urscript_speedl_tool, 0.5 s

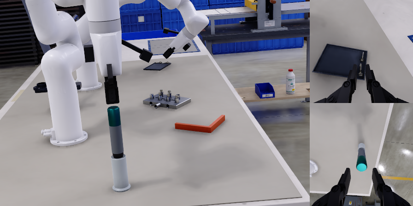R -131 323 1148, 0 100 0, 12 0 -99, 50. L 33 525 2539, -69 67 28, 28 -11 95, 20. Camera 588, -2 30 95, 100 7 0

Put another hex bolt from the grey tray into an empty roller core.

speedl(in_tool([0.000, 0.000, 0.000, 0.00, 0.00, 0.00]), a=5) # right
rq_move(113) # right
speedl(in_tool([-0.031, -0.005, 0.031, -0.04, -0.01, 0.02]), a=5) # left
rq_move(198) # left
